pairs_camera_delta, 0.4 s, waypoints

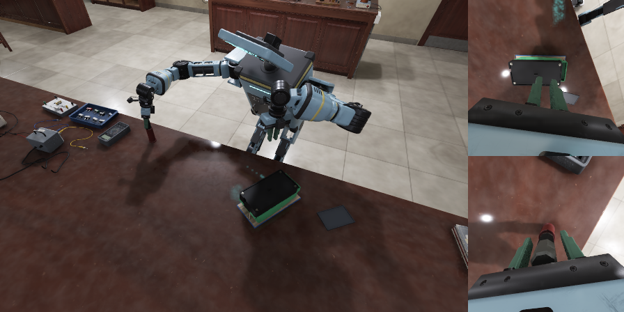R -509 -192 1390, -22 71 67, -20 -70 68, 56. L 161 -78 996, -2 70 71, 93 -26 27, 16. Base. Camera 1009, 1 -70 -72

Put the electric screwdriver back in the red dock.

R: position x=+0 y=-27 z=-28 rotation rx=+0.0 ry=-0.1 rz=+0.1 | L: rotation rx=+0.0 ry=+0.1 rz=+0.0
